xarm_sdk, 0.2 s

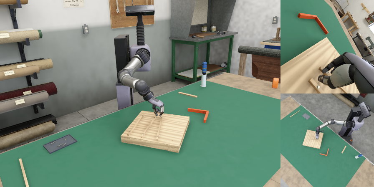R 207 -681 65, 1 0 -100, 98 -21 0, 2, tips 12 29 104, 13 49 105, 5 37 63, -9 34 55. Base. Camera 244 -1834 654, -11 92 -37, 99 10 -4
arm.set_servo_cartesian([207.1, -680.6, 65.2, 179.7, -0.2, 77.8])
arm.set_gripper_position(16)
arm.move_thumb(12.3, 29.0, 104.4)
arm.move_index(13.2, 49.5, 105.1)
arm.move_middle(5.1, 36.8, 62.6)
arm.move_ring(-8.6, 34.1, 55.2)
base.move(0.0, 0.0, 0.0)

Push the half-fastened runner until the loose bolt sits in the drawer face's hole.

arm.set_servo_cartesian([207.4, -680.5, 58.3, 179.8, -0.2, 77.8])
arm.set_gripper_position(20)
arm.move_thumb(12.2, 28.7, 104.6)
arm.move_index(13.3, 49.4, 105.1)
arm.move_middle(5.1, 36.6, 61.9)
arm.move_ring(-8.5, 34.1, 55.9)
base.move(0.0, 0.2, 0.0)
